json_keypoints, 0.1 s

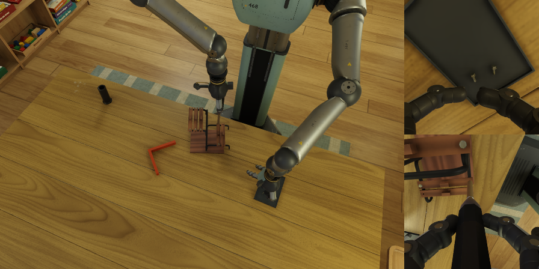R 393 -80 210, -4 9 -100, -93 -36 1, 21, tips 0 -21 144, 23 77 145, 0 18 145, -23 78 145. L 613 206 35, -1 -1 -100, 71 70 -1, 9, tips 0 14 129, 23 -102 129, 0 -12 131, -23 -96 135. Base. Camera 1106 123 1143, -50 -20 -85, -37 93 0
{"right": {"points": [397.5, -90.5, 329.2, 412.1, -72.7, 209.6, 373.5, -87.5, 209.8], "thumb": [0.0, -21.5, 144.4], "index": [23.0, 77.1, 145.2], "middle": [0.0, 17.6, 145.3], "ring": [-23.0, 77.5, 145.0]}, "left": {"points": [613.5, 206.5, 154.7, 622.9, 216.0, 34.6, 602.3, 195.6, 34.8], "thumb": [0.0, 14.4, 128.8], "index": [23.0, -102.1, 129.3], "middle": [0.0, -12.3, 130.8], "ring": [-23.0, -96.0, 134.9]}, "base": [0.0, 0.0, 0.000]}

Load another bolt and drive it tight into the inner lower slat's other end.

{"right": {"points": [398.0, -91.6, 329.5, 405.5, -76.6, 209.9, 381.2, -85.9, 210.1], "thumb": [0.0, -0.7, 135.5], "middle": [0.0, -11.5, 130.3], "ring": [-23.0, 78.1, 145.3]}, "left": {"points": [613.2, 206.7, 154.8, 622.7, 216.2, 34.7, 602.1, 195.7, 35.0], "thumb": [0.0, 13.8, 128.7], "index": [23.0, -102.3, 129.1], "middle": [0.0, -12.5, 130.7], "ring": [-23.0, -99.8, 131.3]}, "base": [0.1, -0.1, 0.000]}
